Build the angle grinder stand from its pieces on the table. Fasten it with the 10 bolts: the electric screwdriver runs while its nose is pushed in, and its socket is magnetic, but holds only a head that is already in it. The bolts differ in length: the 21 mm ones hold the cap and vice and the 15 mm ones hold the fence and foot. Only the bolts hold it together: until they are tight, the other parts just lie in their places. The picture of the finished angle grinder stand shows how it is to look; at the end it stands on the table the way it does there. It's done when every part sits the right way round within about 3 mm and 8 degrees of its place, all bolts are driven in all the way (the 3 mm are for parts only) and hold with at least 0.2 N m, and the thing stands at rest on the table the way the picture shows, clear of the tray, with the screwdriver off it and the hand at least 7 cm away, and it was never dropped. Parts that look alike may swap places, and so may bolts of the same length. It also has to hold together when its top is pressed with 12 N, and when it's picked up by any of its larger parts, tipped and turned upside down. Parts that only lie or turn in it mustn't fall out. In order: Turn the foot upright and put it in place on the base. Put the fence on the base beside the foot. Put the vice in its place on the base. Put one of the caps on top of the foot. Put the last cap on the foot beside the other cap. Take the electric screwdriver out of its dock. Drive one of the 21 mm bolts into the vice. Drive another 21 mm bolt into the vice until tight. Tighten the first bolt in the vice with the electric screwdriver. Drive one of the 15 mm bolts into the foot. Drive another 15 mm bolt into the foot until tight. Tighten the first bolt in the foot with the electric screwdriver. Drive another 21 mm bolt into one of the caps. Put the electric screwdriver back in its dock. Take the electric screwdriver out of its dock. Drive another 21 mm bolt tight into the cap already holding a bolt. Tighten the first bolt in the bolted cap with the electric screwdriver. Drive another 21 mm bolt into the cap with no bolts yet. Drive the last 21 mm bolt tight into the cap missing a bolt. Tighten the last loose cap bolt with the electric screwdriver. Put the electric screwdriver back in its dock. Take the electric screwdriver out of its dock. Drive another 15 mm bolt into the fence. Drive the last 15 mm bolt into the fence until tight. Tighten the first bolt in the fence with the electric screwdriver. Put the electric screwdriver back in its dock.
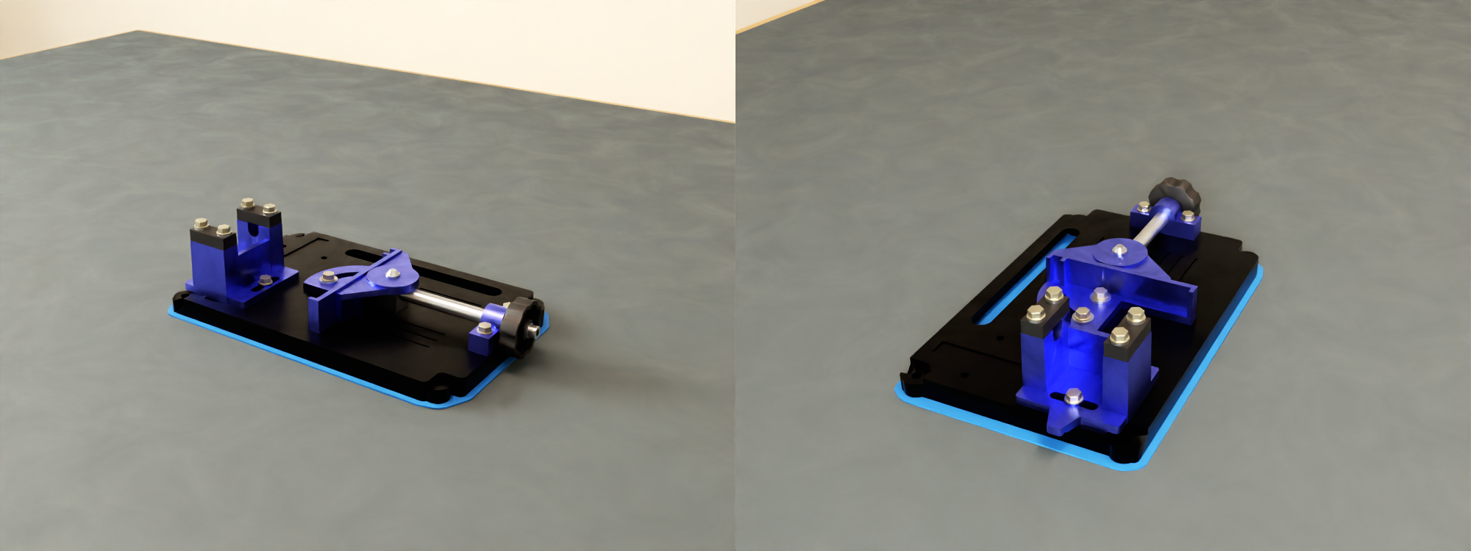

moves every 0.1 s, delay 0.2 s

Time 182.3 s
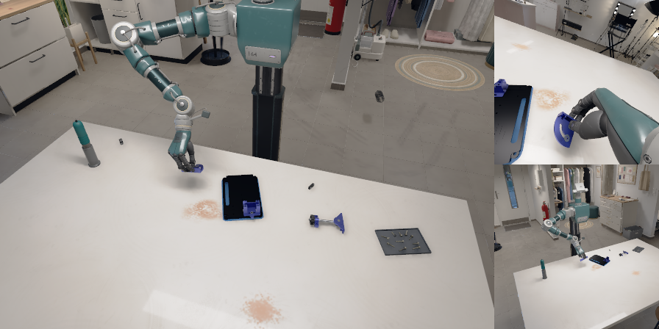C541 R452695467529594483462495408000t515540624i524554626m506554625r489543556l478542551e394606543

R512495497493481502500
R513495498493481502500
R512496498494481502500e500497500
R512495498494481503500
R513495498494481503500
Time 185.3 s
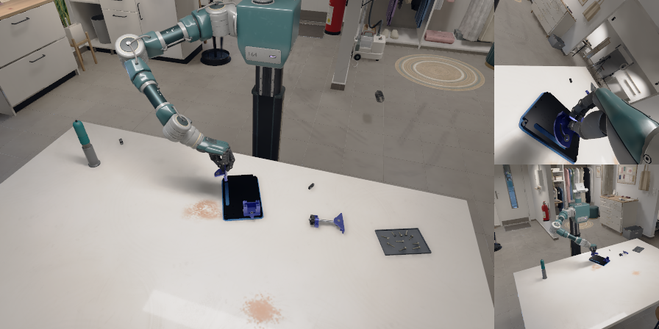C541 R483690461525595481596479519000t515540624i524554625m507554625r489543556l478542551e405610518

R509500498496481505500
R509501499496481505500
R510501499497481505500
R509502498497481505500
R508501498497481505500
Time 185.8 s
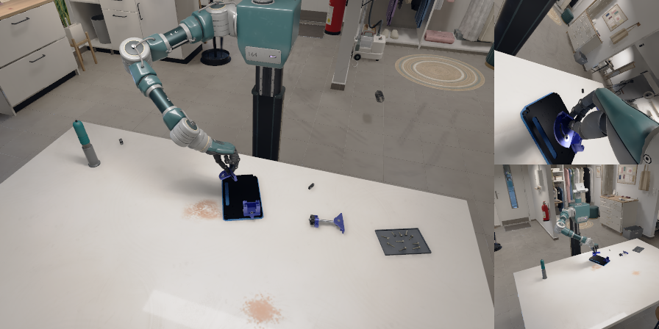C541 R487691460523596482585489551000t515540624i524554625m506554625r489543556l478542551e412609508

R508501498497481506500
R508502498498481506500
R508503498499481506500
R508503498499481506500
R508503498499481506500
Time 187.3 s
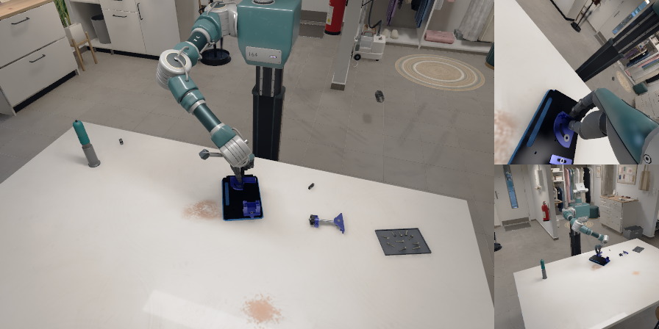C541 R496698456504600497502502600000t515540624i524554625m506554625r489543556l478542551e451610482

R500520501500497502500
R500519501e507519503
R501513501
hold
hold
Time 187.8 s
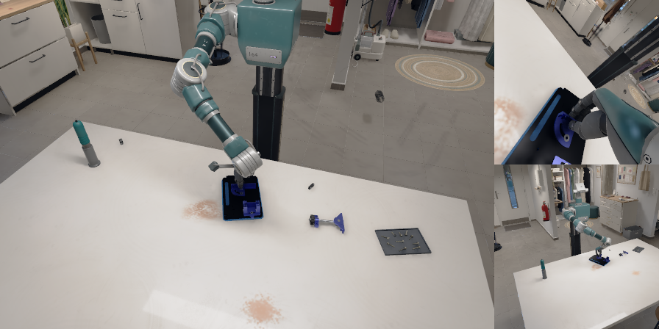C541 R496707456499600500491500600000t515540624i524554625m506554625r489543556l478542551e457617482

hold
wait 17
Rt502510497
hold
hold
hold
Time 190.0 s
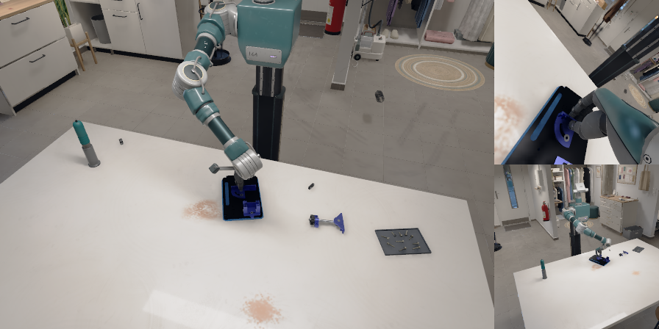C541 R496707456499600500491500600000t515540625i524554625m506554625r489543556l478542551e457617482

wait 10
Rm500495498
Rt501511497
hold
R501500499501501500500
R501501498503501500500m499494497e507511502
R502502496504502499500t501510496
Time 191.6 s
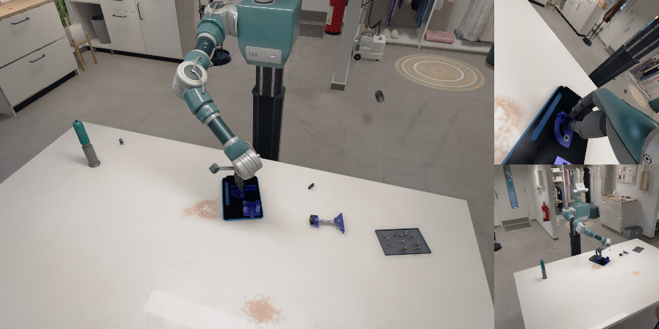C541 R496707456499600500491500600000t515540625i524554625m507554626r489543556l478542551e457617482

R501503497505502499500
R501503497e509512502
R501503500
hold
R500500501
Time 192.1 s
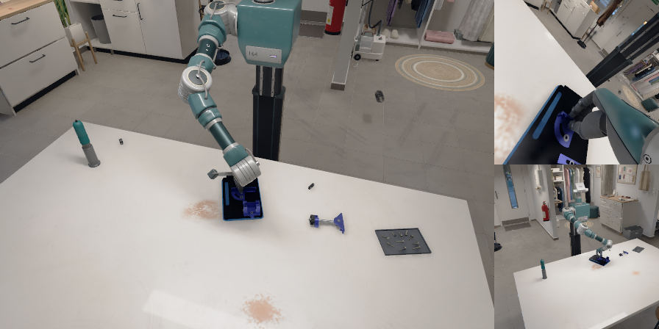C541 R496709454501600506494494600000t515540625i524554625m506554625r489543556l478542551e461623483

hold
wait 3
R501500501
R501501501e502507502
R501503501
hold
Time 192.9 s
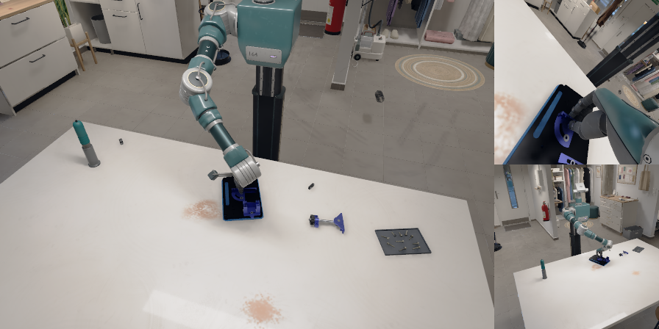C541 R496709454500600506494494600000t515540624i524554625m506554625r489543556l478542551e461624483

R501502501e502507503
hold
R501502501e502509503
hold
R501502501
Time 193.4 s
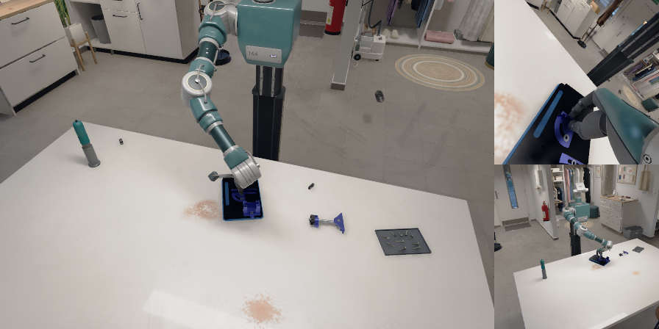C541 R496711454501600506494494600000t515540624i524554625m506554625r489543556l478542551e461627485

R500501501e502506502
hold
R501501501e502508503
R501502501
hold
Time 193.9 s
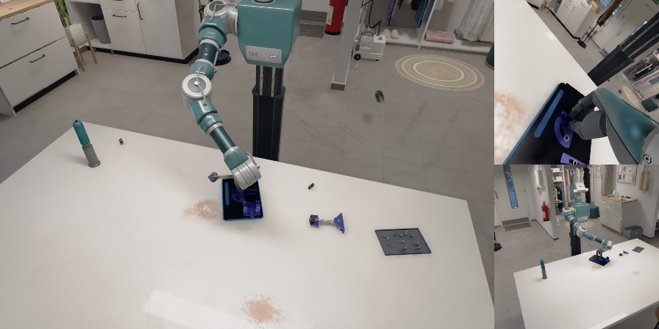C541 R496711454500600506494494600000t515540624i524554625m506554625r489543556l478542551e461630486

R501499501
hold
hold
hold
Rm500496498
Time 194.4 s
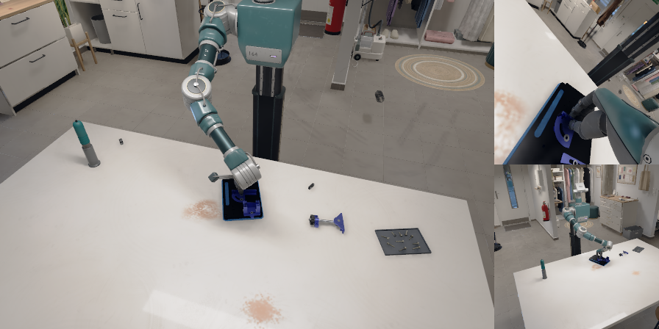C541 R496712454500600506494494600000t515541624i524553625m506552625r489543556l479542551e461630486

hold
Rt500509497
Rm499496498
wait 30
Rm500497498
R500499501500499500500
R500497502500497500500t500508497
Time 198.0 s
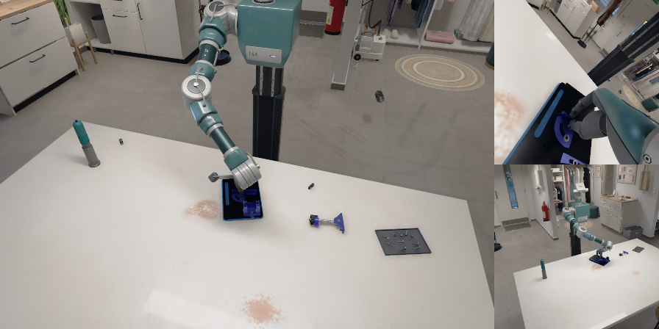C541 R496712454500600506494494600000t515542624i524553625m506552625r489543556l479542551e461630486

R500497502500496500500m500496498e502502501
R500498502
hold
R500500502
R501501502
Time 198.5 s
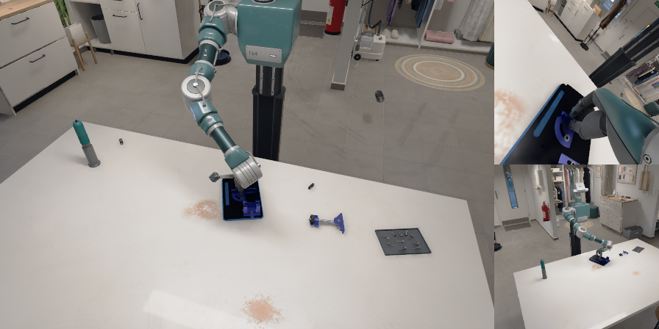C541 R496711454500600506490494599000t515542624i524553625m506553625r489543556l479542551e461631487

hold
R501501501
R501501501
R501502501
R500502501
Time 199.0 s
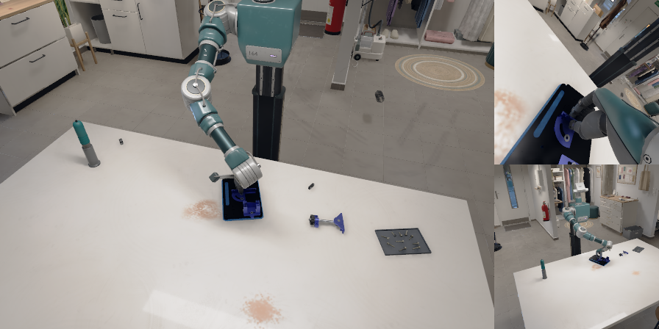C541 R496712455500600506490494599000t515542624i524553625m506553625r489543556l479542551e461631487

R501499501
hold
hold
R500500501
hold
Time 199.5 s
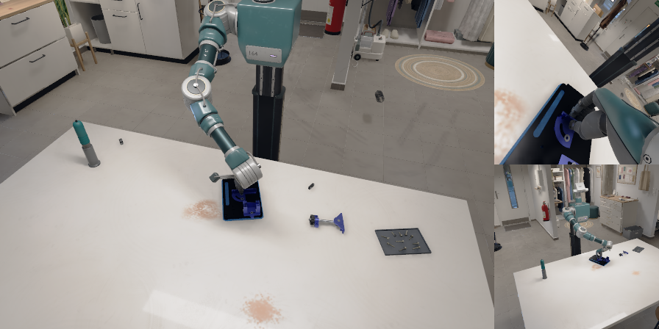C541 R496712455500600506490494599000t515542624i524553625m506553625r489543556l479542551e461631487

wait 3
Rt500506498i500497499m499497499
Rt500502500i500499500m500499500
R501500500t500499500i500501500m500501500
Rt500499500i500501500
Rt500498500i500502500m500502500
Rt500497500i500503500m500503500
Rt500493500i500506500m500506500r500499502l500499501
Rt500485500i500511500m500511500r500499505l500499504
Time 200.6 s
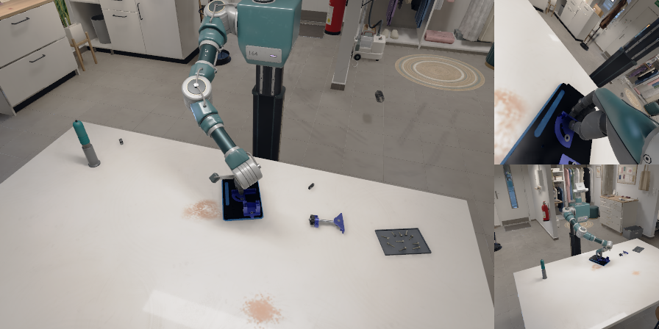C541 R496712455500600506490494599000t515540624i524555625m506555625r489543556l479542551e461631487

Rt500478499i500515500m500515500r501497506l500498505
Rt500486500r501498506l500498505
Rt500495500r500499505l500499504
Rt500500501l500500503
Rm500501501r500500502
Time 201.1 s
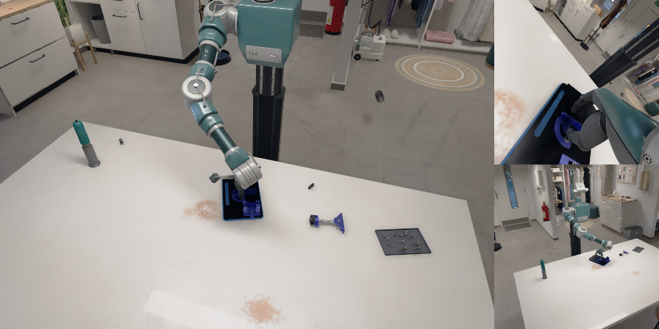C541 R496712455500600506490494599035t515520624i524571625m506571625r490540563l479539557e461631487

R501499501
hold
R501498501
hold
R500498501
hold
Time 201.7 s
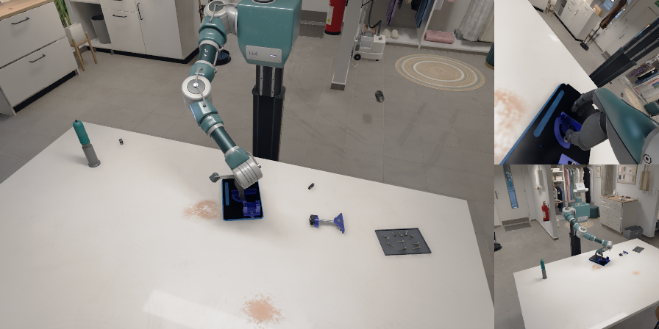C541 R496711455500600506490494599036t515521624i524572625m506572626r490540566l479539559e461631487

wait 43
R501499501
R501495501
R501489501
R500482501
R500477501
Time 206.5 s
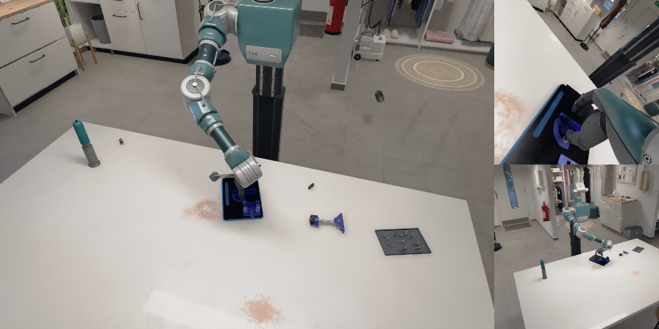C541 R496709455500600506490494599036t515521624i524572625m506572626r490540566l479539559e460630486

R501473501
R501473501
R500482501
R501492501
R501499501
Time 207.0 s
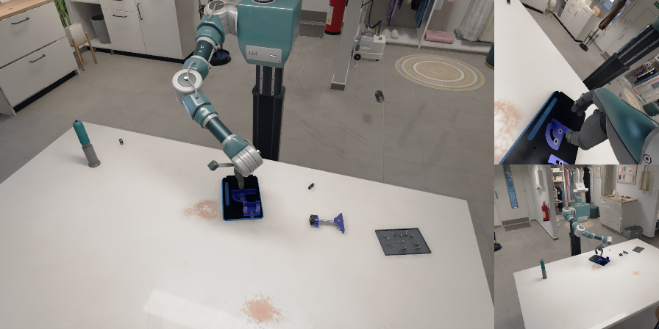C541 R496698455500600506490494599036t515521624i524572625m506572626r490540566l479539559e454624486

hold
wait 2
Ri500502500
Rt500494501i499508502m499492495
Rt500483502i496520502m499481482
Rt500473500i494526500m499473464
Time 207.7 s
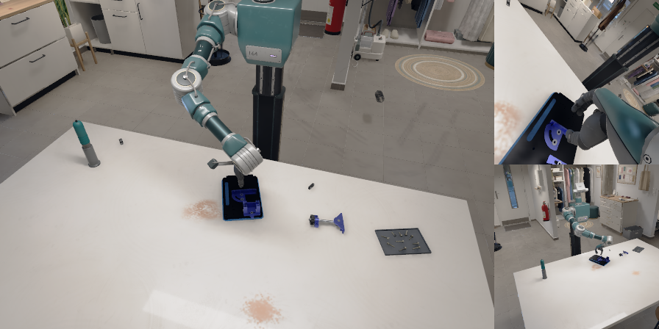C541 R496698455500600506490494599037t515520625i524575626m506570624r490540566l479539559e454624485

Rt500474497i493524496m500481459
Rm501492473
Rt500492498i497505498m501500487
Rm501500495
Rm500500496
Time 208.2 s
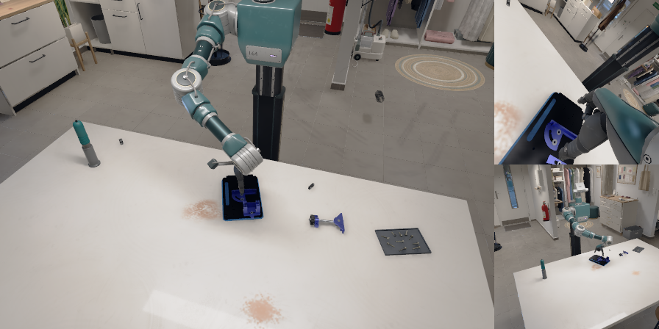C541 R496698455500600506490494599069t515489623i516602625m506544578r490540566l479539559e454624485

hold
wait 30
R501498501
R501494501
R501489501
R500483501
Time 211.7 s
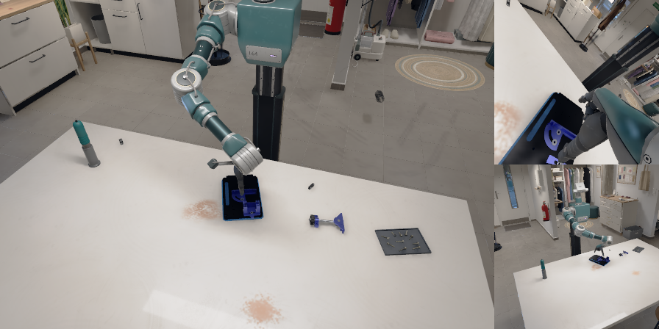C541 R496697455500600506490494599072t515488623i515605624m506544574r490540566l479539559e454624485

R500480501e496486496
R501481501
R501485501e499486496
R501491501
hold
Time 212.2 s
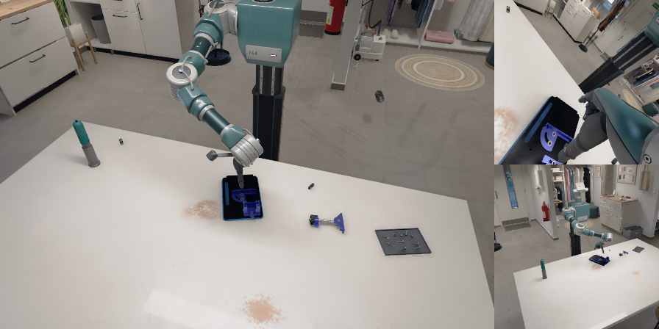C541 R496688455500600506490494599072t515488623i515605624m506544574r490540566l479539559e451618484

hold
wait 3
B500500502
B499501508
B498503518
B497505529
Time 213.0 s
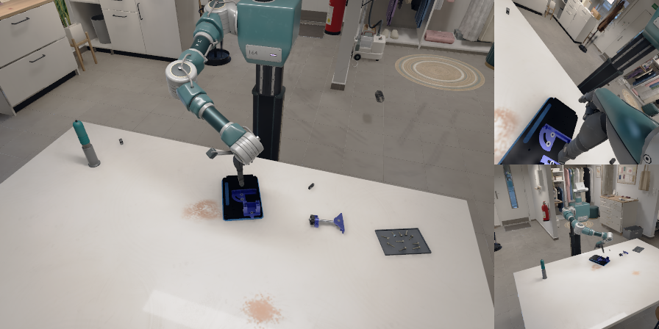C541 R496687455500600506490494599072t515488623i515605624m506544574r490540566l479539559e451617484

B496506539
B495507548
B495508556
B494509564
B493510570
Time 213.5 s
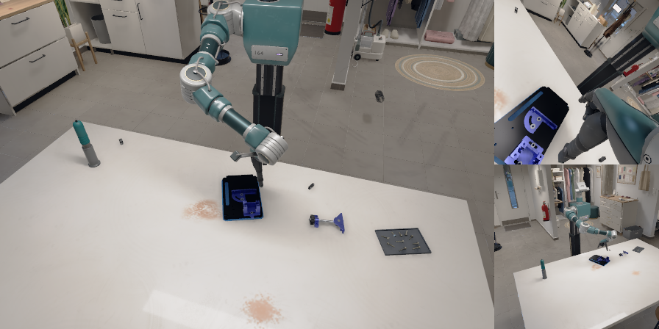C541 R516687454500600506475494597072t515488623i515605624m506544574r490540566l479539559e467617476

B492511576
B492512580
B492512584
B491513586
B491513588
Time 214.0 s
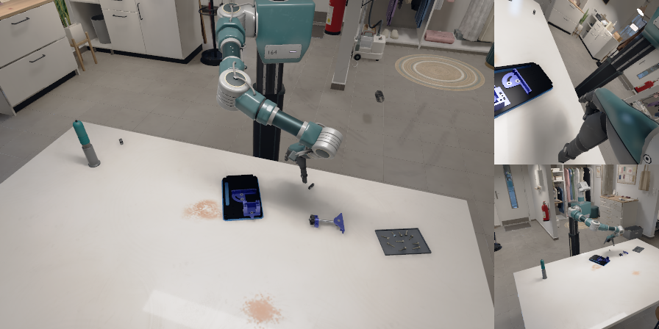C541 R552687459498600506450494587072t515488623i515605624m506544574r490540566l479539559e499617467

B491513587
B491512586
B491512583
B492511580
B493511574
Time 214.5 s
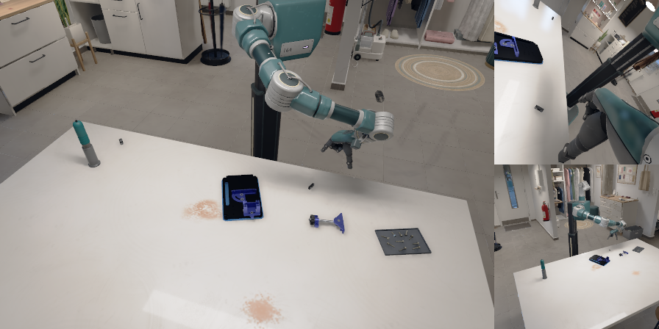C541 R589687476496600505427494568072t515488623i515605624m506544574r490540566l479539559e536617469

B493510568
R500500501 B494509561
B495508554
B496507546
B496505536
